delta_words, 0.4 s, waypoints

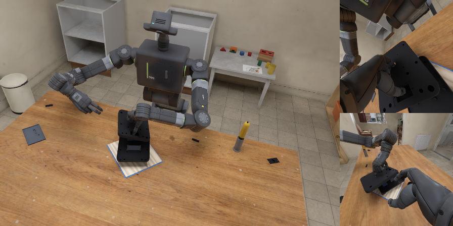R -321 861 1030, 48 81 33, 64 -7 -77, 58, tips 15 10 124, 24 83 126, 7 84 125, -10 40 66, -21 39 60. L -126 967 1007, -28 96 -6, 14 -2 -99, 46, tips 15 -5 125, 15 -87 125, 7 -45 62, -10 -43 56, -22 -42 51. Base. Camera 1126, 5 65 76, 100 -7 0

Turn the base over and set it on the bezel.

R left 16 up 15 away 27 tipnear 11 ccw 2 tipleft 14 close 1t500500500i500501500r500500500l500500500 L right 4 down 15 near 48 tipaway 3 cw 4 tipright 12 close 15t500491500i500508500m500500500r499500500l501500500 B500500500
